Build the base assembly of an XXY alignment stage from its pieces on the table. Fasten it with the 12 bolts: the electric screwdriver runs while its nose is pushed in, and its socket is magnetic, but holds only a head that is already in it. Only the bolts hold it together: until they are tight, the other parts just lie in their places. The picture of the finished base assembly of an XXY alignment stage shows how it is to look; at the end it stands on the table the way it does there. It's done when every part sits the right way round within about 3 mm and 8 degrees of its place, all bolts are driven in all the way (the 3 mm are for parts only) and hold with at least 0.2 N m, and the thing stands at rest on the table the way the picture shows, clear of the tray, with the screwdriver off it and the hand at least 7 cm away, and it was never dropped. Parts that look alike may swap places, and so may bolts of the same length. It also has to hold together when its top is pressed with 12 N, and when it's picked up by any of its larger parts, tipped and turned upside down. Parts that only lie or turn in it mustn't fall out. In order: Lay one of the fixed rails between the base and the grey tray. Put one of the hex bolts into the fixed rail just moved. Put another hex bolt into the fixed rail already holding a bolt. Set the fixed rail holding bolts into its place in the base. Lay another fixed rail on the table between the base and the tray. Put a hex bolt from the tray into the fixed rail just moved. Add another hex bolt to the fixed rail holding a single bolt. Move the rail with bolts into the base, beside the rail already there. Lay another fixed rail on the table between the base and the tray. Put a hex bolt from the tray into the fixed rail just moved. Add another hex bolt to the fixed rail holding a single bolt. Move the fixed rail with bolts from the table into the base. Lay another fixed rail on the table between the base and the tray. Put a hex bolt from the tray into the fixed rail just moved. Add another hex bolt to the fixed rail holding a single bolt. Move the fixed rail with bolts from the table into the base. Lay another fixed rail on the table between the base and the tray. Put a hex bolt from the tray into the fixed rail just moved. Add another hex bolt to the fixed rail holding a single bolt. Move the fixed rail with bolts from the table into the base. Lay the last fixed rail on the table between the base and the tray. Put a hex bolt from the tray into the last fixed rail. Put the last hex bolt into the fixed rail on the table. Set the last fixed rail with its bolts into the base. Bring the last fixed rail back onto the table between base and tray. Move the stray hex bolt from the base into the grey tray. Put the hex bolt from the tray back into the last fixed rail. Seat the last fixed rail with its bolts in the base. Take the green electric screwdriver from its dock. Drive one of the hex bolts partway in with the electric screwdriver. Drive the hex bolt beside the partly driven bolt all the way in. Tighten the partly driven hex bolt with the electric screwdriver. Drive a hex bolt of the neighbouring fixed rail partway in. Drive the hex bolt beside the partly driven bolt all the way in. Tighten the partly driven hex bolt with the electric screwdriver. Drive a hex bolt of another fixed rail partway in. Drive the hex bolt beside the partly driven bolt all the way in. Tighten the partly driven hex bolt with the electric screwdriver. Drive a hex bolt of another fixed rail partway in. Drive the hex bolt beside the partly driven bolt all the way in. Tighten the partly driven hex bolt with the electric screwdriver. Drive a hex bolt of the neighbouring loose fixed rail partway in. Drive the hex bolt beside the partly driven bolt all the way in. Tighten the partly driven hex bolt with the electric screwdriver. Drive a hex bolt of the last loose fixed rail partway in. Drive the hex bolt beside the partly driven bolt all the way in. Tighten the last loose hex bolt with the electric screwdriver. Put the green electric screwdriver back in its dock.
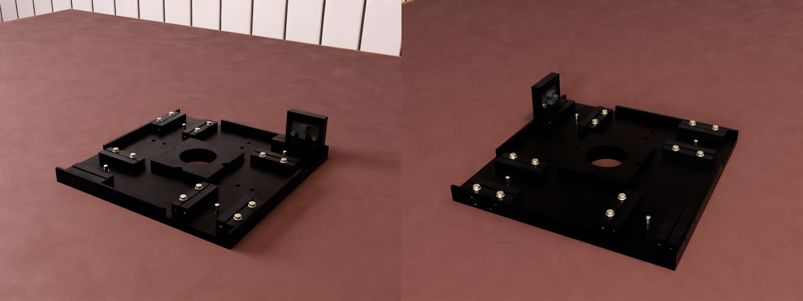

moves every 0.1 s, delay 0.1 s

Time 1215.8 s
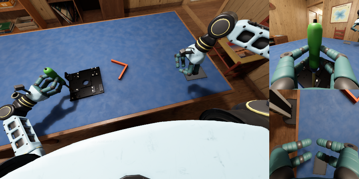C564 R555607328473596491468499595009t519487609i519513609m481513609r481487609e620551275 L400613318561499579579501439022t519520630i519482630m481481630r481520631e418614219

Lm501540475
L499505499i501538477m501540475
Li501538477m501540475
Li501538477m501540475
Li501538477m501540475r501457469
Li501538477m501540475
Li501538477m501540475
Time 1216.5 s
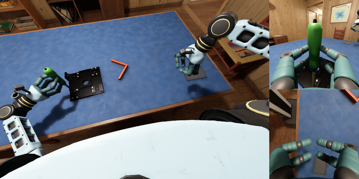C564 R555607328473596491468499595009t519487609i519513609m481513609r481487609e620551275 L400613318562499579579501438022t519520630i519481630m481481631r481519631e418614218

Li501538477m501540475r501457470
Li501538477m501540475r501457470
Lm501540475r501457470e504502503
Lm501540475r501457470
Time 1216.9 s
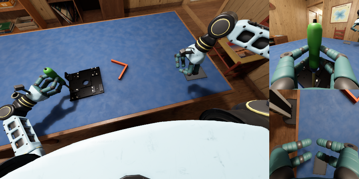C564 R555607328473596491468499595009t519487609i519513609m481513609r481487609e620551275 L400613318561499579579501439022t519520630i519481630m481481631r481519631e418614219

L500504500m501540475r501457470
L500503500m501540475r501457470
L500499499m501540475r501457470
L500495499m501540475r501457470
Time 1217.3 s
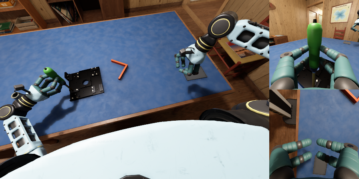C564 R555606328473596491468499595009t519487609i519513609m481513609r481487609e620551275 L400613318561499579579500439022t519520630i519481630m481481631r481519631e419614219

L500491498m501540475r501457470
L500488496m501540475r501457470
L502487490m501540475r501457470
L505485482i501538477m501541474
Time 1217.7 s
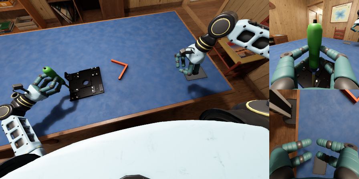C564 R555606328473596491468500595009t519487609i519513609m481513609r481487609e621551274 L401610317561500579579500439022t519520630i519481630m481481631r481519631e420614218

L508490472i501538477
L510494465i501538477
L510497466i501538477
L509498472i501538477
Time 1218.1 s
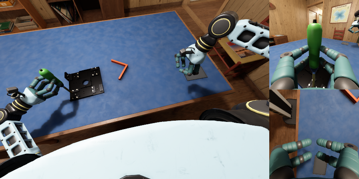C564 R555606328473596491468500595009t519487609i519513609m481513609r481487609e621551274 L403608309561500579579500439022t519520630i519481630m481481631r481519631e424614210

L505498481i501538477
Li501538477
L501499495i501538477
Li501538477m501540474
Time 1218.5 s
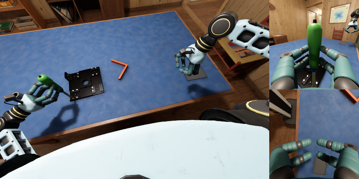C564 R555606328473596491468500595009t519487609i519513609m481513609r481487609e621551274 L405607303561500579579500439022t519520630i519481630m481481631r481519631e426614207

Li501538477m501540474
Li501538477m501540474
Li501538477m501540474
Li501538477m501540474
Li501538477m501540474
Li501538477m501540474
Li501538477m501540474
Li501538477m501540474
Li501538477m501540474
Li501538477m501540474
Li501538477m501541474
Li501538477m501541474
Li501538477m501540474
Li501538477m501540474
Li501538477m501540474
Li501538477m501541474
Li501538477m501541474
Li501538477m501541474
Li501538477m501540474
Li501538477m501540474
Li501538477m501541474
Li501538477m501541474
L500501499i501538477m501541474
L500503500i501538477m501541474
L500505500i501538477m501541474
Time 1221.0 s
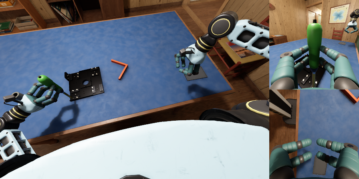C564 R555606328473596491468500595009t519487609i519513609m481513609r481487609e621551274 L405607303561500579579500439022t519520630i519481630m481481631r481519631e426614207

L500505500i501538477m501541474r501457469
L501506499i501538477m501541474r501457469
L501506499i501538477m501541474
L501506499500501500500i501538477m501541474
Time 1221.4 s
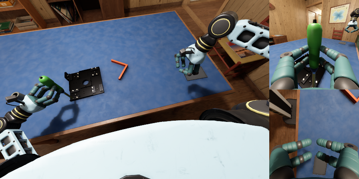C564 R555606328473596491468500595009t519487609i519513609m481513609r481487609e621551274 L405609303561500579579500439022t519520630i519481630m481481631r481519631e426614207

L500506499i501538477m501541474
Li501538478r501457470
Li501538478r501457470
Li501538478r501457470
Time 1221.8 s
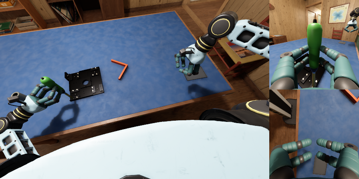C564 R555607328473596491468499595009t519487609i519513609m481513609r481487609e620551275 L405610304562499578578500438022t519520630i519481630m481481631r481519630e425614208

L500503499i501538477m501541474r501458470
L500503499i501538478m501541474r501458470
L500503499i501538478m501541474r501458470
L500503499i501538477m501541474r501458470
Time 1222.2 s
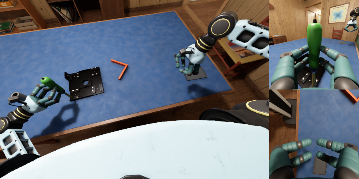C564 R555607328473596491468500595009t519487609i519513609m481513609r481487609e620551275 L405611304562499578578500438022t519519630i519481630m481481631r481519630e425614208

L500504499i501539477m501541474r501458470
Li501539477m501541474r501458470
Li501538477m501541474r501458470
Li501538477m501541474r501458470
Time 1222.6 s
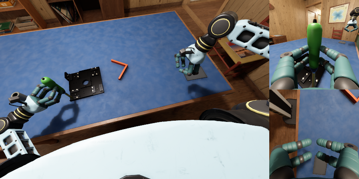C564 R555606328473596491468499595009t519487609i519513609m481513609r481487609e620551275 L405611304562499578578500438022t519519630i519481630m481481631r481519630e426614208

L499504499i501538477m501541474r501458470
Li501538477m501541474r501458470
Li501538477m501541474r501458470
Li501539477m501541474r501458470
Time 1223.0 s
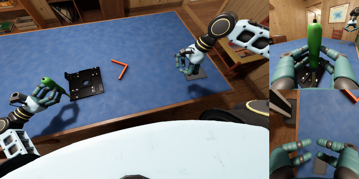C564 R555606328473596491468499595009t519487609i519513609m481513609r481487609e620551275 L405611304562499578578500438022t519519630i519481630m481481631r481519630e426614208

L500504499i501539477m501541474r501458470
Li501538477m501541474r501458470
Li501538477r501458470
Li501538477m501541473r501458470
